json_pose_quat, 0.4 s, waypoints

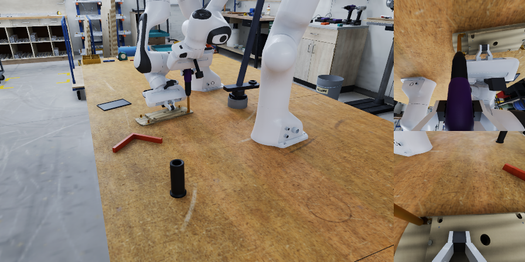R 346 -6 39, -15 82 -55, 98 18 0, 0. L 269 9 200, 4 -48 -88, 100 9 0, 34. Camera 692 1173 509, -33 -84 -44, -93 37 0
{"right": {"position": [0.346, -0.006, 0.039], "rotation": [0.364, -0.562, -0.676, -0.307], "gripper": 0.000}, "left": {"position": [0.269, 0.009, 0.200], "rotation": [0.182, 0.655, 0.714, -0.166], "gripper": 0.034}}

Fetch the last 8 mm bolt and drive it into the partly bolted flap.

{"right": {"position": [0.345, -0.007, 0.036], "rotation": [0.364, -0.564, -0.676, -0.305]}, "left": {"position": [0.269, 0.009, 0.197], "rotation": [0.183, 0.655, 0.714, -0.167], "gripper": 0.000}}
